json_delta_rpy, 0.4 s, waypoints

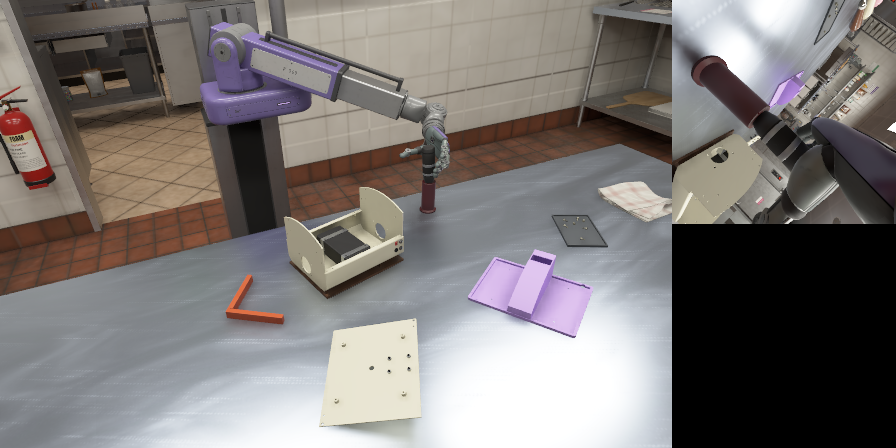R 577 375 161, 38 -92 -10, 90 39 -19, 93, tips 15 -10 122, 21 103 119, 4 105 123, -13 105 119, -28 101 98. Base. Camera 1593 -203 711, -81 26 -53, 34 94 -6

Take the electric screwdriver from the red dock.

{"arm": {"position": {"x": 4.8, "y": -10.3, "z": -4.0}, "rotation": {"roll": 0.4, "pitch": 0.1, "yaw": 0.1}, "thumb": {"thumb_x": 0.1, "thumb_y": 0.2, "thumb_z": -0.4}, "index": {"index_x": 0.0, "index_y": 0.2, "index_z": 0.1}, "middle": {"middle_x": 0.0, "middle_y": -0.3, "middle_z": 0.3}, "ring": {"ring_x": -0.2, "ring_y": 0.0, "ring_z": 0.3}, "little": {"little_x": 0.0, "little_y": 0.1, "little_z": 0.0}}, "base": {"forward": -0.1, "left": 0.4, "turn_left": 0.0}}
